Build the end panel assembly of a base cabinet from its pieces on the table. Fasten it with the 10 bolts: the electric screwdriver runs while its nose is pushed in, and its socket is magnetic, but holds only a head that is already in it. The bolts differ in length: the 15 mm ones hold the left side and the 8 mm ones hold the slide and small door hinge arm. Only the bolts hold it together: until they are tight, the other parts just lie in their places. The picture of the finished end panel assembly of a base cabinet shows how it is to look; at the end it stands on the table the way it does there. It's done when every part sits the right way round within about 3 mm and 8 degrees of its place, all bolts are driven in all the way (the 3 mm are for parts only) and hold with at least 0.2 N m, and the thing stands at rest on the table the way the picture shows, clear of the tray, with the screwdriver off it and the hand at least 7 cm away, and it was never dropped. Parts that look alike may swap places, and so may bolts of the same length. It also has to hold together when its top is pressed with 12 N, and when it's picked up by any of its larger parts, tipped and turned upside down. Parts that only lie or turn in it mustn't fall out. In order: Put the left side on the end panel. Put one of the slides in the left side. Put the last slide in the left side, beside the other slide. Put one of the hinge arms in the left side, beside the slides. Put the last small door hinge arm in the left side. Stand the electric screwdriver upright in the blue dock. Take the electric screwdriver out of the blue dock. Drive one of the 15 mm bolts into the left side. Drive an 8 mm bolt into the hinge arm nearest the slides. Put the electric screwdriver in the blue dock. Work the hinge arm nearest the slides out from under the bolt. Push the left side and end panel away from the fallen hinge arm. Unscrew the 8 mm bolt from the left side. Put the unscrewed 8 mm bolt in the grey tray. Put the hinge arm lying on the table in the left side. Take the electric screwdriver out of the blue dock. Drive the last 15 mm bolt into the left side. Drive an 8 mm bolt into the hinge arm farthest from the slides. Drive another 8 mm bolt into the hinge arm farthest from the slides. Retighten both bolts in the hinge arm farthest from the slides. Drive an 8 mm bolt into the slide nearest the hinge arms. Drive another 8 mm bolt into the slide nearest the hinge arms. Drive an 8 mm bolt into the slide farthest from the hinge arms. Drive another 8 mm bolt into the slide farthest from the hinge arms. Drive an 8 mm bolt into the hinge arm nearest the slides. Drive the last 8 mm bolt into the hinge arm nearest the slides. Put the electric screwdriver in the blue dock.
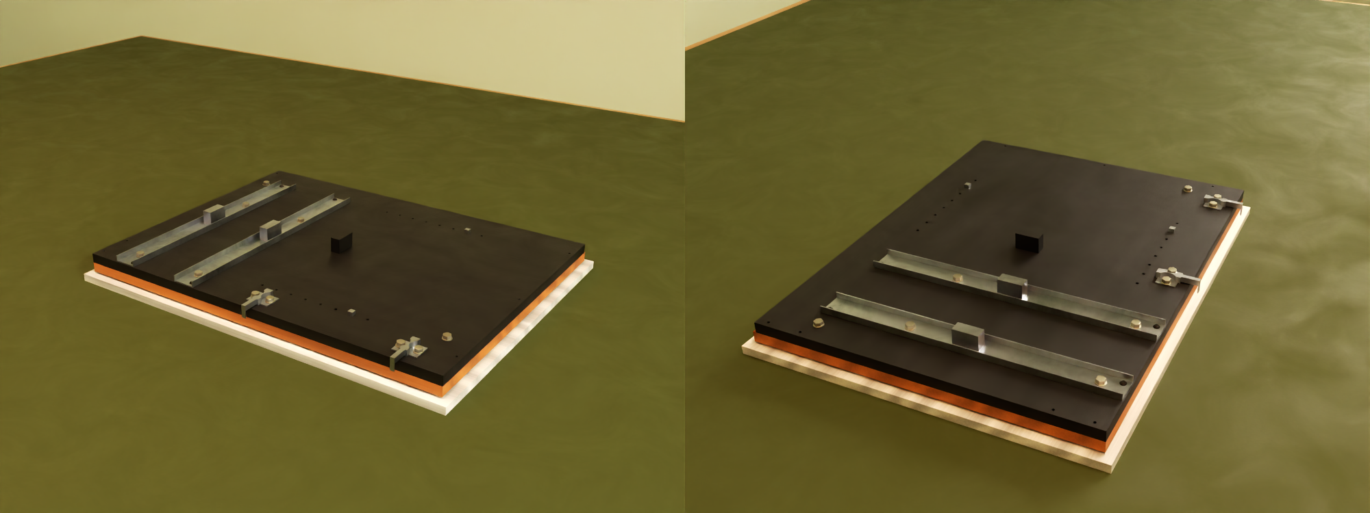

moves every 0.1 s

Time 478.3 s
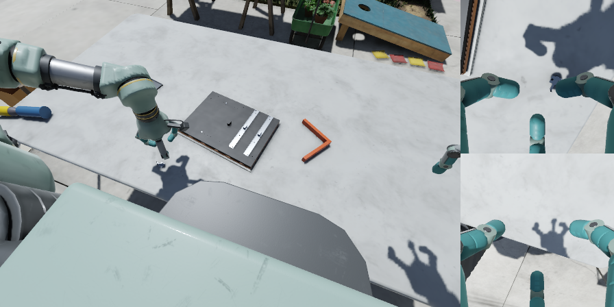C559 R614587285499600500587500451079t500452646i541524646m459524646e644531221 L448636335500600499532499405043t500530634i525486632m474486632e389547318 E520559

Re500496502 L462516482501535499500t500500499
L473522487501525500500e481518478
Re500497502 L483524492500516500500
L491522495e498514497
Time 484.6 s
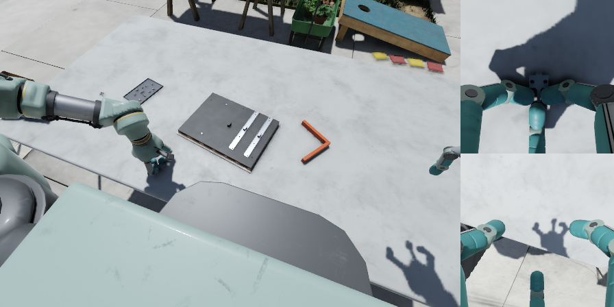C559 R611589290499600500587500451079t500452646i541524646m459524646e641532226 L437656337500600499502499400010t500513633i511493633m489493633e381559318 E520559

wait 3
Lt500496500i497502500m504502500
L499499499t500495500i496502500m504503500
Lt500495500i496503500m504503500
Lt500495500i496503500m504503500
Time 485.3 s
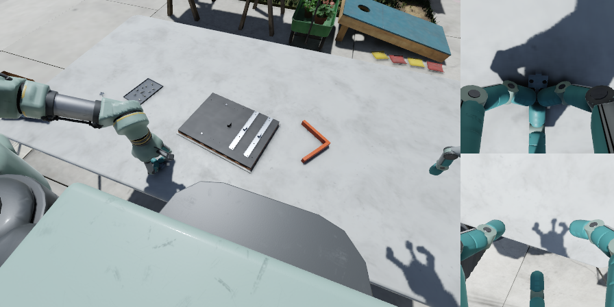C559 R611589290499600500587500451079t500452646i541524646m459524646e641532226 L437656337500600499502499400003t500509633i509495633m492496633e381558317 E520559

Lt500499499i499501499m501500499
Lt500498498i496502497m503501498
Lt500497497i495503496m503502497
Lt500496497m504503497
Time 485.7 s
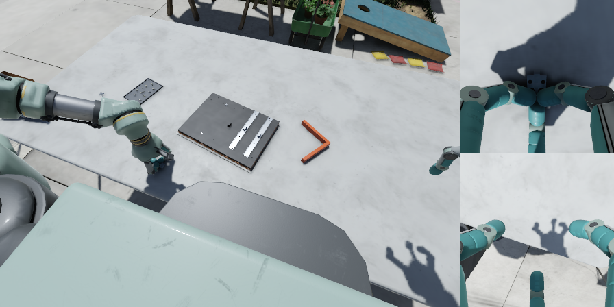C559 R611589290499600500587500451079t500452646i541524646m459524646e641532226 L437656337500600499502499400001t500509633i509494633m494496632e381558317 E520559

hold
hold
Li496504497m502501499
L500499499
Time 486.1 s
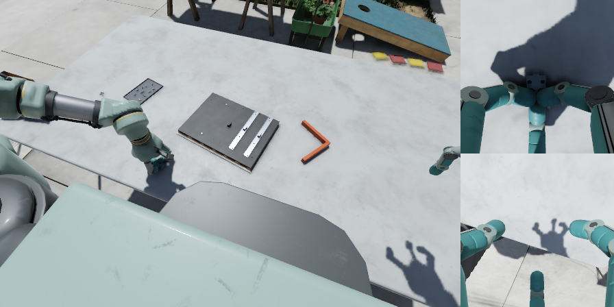C559 R611589290499600500587500451079t500452646i541524646m459524646e641532226 L437656337500600499502499400000t500508633i508494633m495497631e381558317 E520559

hold
Li496505497
Lt500497498
hold
hold
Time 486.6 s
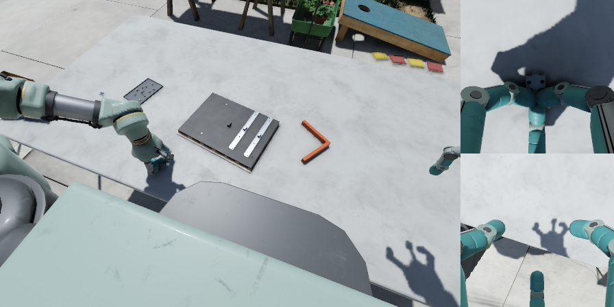C559 R611589290499600500587500451079t500452646i541524646m459524646e641532226 L437656336500600499502499400000t500508632i507495633m495497632e381558317 E520559

Rt500502500i498499500m502499500
R499500500500502501500t500504500i495497500m506497500
R497501502501504503500t500512499i486491498m515492498 L500497499
R494502505501509506500t500522495i474484492m526485492 L500494499
R491504509502514510500t500527492i469482487m531482487 L500490499
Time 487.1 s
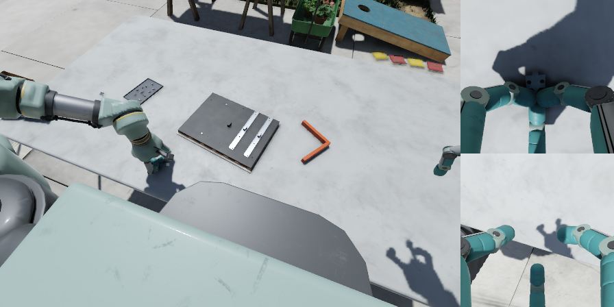C559 R610590291496600500584503446041t500468644i524513643m477514643e642533226 L437656336500600499502499400000t500508632i507495633m495497632e381558317 E520559

R486506514502521515500t500513495i484491493m515491493 L500482499i497505497
R482509518502526519500t500487501i513508500m487507500 L501475499
R478511521501532523500t500486497i519511500m480511500 L504467501
R474514524499536527500t500489499i511506497m489506497 L508463501
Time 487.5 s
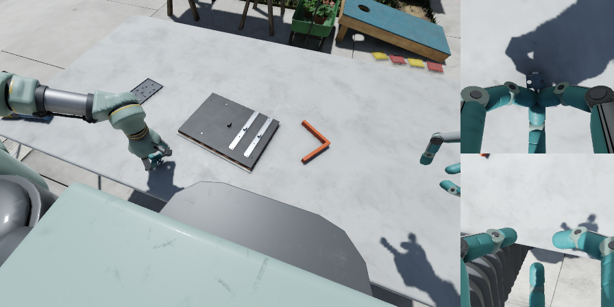C559 R605592296481598504569517429042t500467642i523513639m477513639e642537227 L437650336500600499502499400000t500508632i508495633m495497632e380556316 E520559

R472515526497538530500t500498494i507504497m493505497 L516461502500500499500
R470516528495538532500t500499497i503502498m497502498 L525461502500499499500
R471516529493537533500t500500497 L537464502499499498500
R471516529490536534500i500500497m500500497 L548469502499498498500
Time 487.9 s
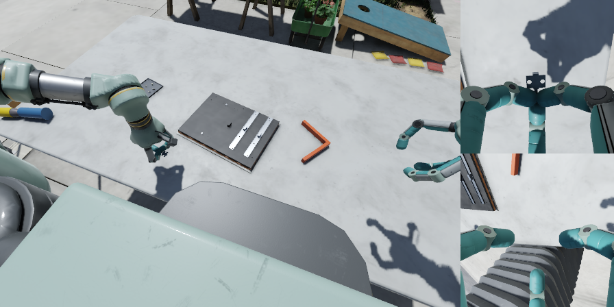C559 R595597306451586514523529407053t500465636i530517636m470517635e643544229 L445638337502600499503499400000t500508632i508495633m495497632e381553317 E520559

R472516528487535535500t500503497i499500500m501500500 L557476503498497497500
R471516528485533536500t500507497i492495496m508495496e499525513 L563482504498497496500
R470517528483530536500t500514494i484491492m516490492 L568485504498497496500e553495544
R470517529481528537500t500517492i478487486m522487486 L571486504498497496500
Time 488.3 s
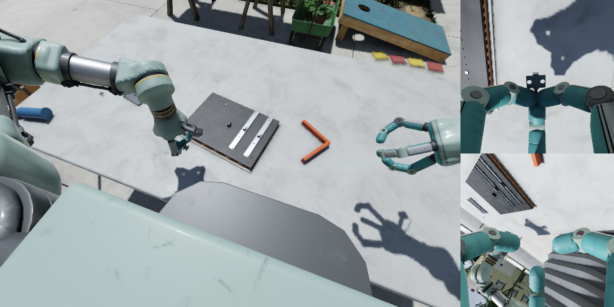C559 R585602315429567522482514403031t500475632i519511630m481511630e643551232 L464632339505600497506497400000t500508632i508495633m495497632e393551329 E520559

R470518529479526537500t500515490i481489486m519489486 L573485503498497496500
R470518528477523538500t500498502i505503505m495503505 L572485502498497496500
R469518527477520536500t500489506i515509510m485509510 L571485502498497495500
R468517527478517534500 L571485503498497495500
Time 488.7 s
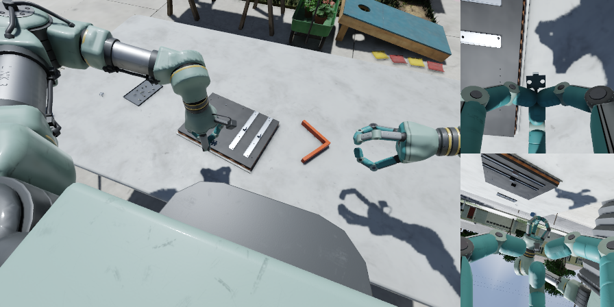C559 R576607324414542528461480410028t500476632i518511631m482510631e640562239 L486628340509599496509495401000t500508632i508495633m495497632e411550340 E520559

R466515525481514530500 L571484504498497495500
R464513523484511525500t500498500 L570484504498497496500
R462512521488507518500 L570483504498497496500
R460511519492505513500 L570483504499497495500
